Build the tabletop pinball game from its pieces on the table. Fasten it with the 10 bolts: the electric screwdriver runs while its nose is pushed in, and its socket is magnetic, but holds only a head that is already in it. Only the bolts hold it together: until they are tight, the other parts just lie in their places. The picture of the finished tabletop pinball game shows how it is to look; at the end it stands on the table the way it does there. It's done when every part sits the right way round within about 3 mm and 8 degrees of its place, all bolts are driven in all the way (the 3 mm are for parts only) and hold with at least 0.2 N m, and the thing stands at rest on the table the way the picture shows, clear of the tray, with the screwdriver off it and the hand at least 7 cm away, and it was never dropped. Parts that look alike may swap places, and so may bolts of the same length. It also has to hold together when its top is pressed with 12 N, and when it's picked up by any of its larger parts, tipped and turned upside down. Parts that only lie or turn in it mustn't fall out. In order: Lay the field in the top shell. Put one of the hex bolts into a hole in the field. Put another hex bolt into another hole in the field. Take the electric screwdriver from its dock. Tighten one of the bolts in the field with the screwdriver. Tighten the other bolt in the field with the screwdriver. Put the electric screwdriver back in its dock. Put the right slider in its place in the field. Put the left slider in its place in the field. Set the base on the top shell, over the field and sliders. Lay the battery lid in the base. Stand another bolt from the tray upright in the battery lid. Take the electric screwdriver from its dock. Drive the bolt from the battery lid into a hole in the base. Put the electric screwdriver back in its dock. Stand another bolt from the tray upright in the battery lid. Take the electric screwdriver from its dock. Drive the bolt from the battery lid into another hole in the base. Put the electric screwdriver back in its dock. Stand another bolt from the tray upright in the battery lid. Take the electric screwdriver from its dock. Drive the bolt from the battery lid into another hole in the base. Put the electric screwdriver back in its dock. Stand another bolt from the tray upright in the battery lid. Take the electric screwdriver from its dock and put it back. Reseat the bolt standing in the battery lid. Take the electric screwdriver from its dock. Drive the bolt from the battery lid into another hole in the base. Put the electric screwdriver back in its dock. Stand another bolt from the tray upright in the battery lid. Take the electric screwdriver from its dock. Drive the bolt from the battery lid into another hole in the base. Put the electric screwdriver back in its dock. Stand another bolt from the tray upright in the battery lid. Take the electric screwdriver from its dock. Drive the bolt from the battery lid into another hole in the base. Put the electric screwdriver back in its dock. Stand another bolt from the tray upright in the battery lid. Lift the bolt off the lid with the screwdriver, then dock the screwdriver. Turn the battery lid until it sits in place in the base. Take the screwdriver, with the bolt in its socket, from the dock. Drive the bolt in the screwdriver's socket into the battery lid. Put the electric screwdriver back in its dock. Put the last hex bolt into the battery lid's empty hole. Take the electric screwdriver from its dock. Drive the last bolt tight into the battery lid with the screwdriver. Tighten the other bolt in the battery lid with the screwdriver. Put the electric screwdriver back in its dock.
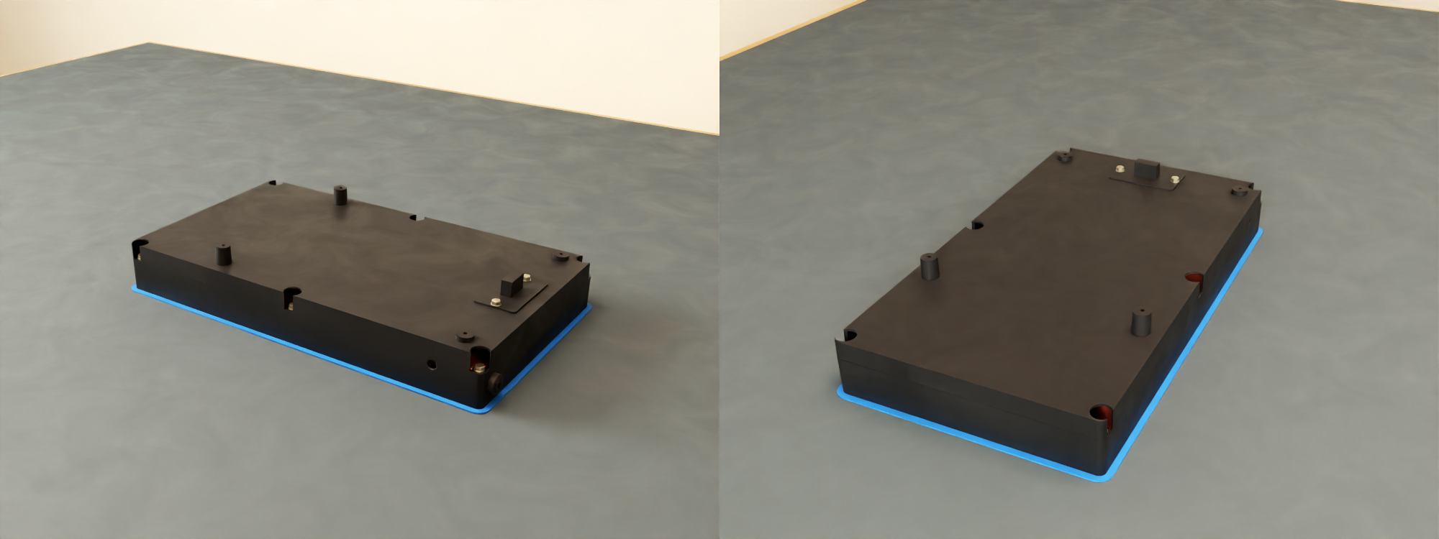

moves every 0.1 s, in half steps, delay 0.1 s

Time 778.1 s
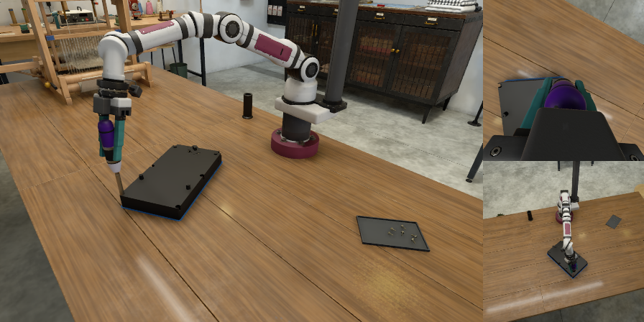C532 R424601411487595471411502545034

hold
hold
hold
hold
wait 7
R496512498
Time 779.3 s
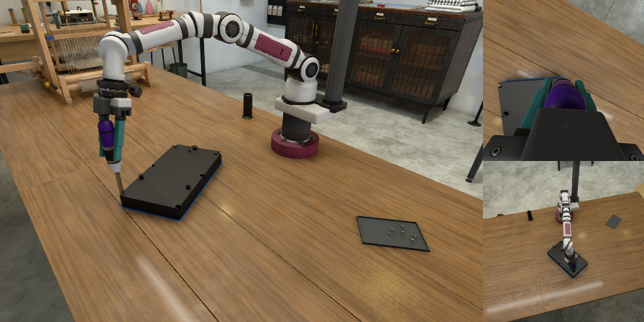C532 R424601411487595471411502545034

R493512496504500497500
R493512496
hold
R496500498
R496480500500500500500
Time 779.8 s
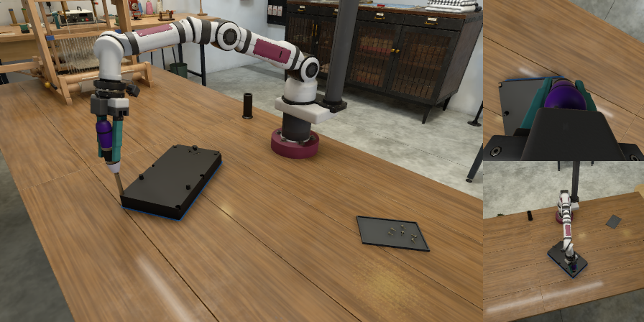C532 R423601411489596472411503545034

R496476500
R498482499
hold
hold
R498496499499500502500
